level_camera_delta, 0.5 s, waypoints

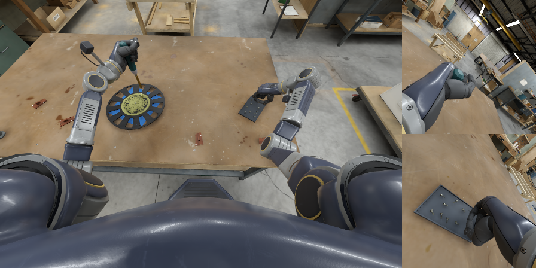R 313 574 469, 0 100 0, -81 0 59, 0, tips 17 42 105, 19 54 107, 7 45 63, -10 43 56, -22 42 51. L -232 327 550, 86 9 49, 49 8 -87, 0, tips 35 -65 102, 20 -41 66, 5 -39 66, -9 -33 63, -22 -32 60. Base. Head 0 64. Camera 1351, 0 90 44, 100 0 0

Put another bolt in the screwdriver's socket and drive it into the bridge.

R500494501500500500500t503513492i503487491m500500500r500501500l501500499 L501499500500501501500t499498499i501494489m500495489r498492493l500492490 B500500500 E499500
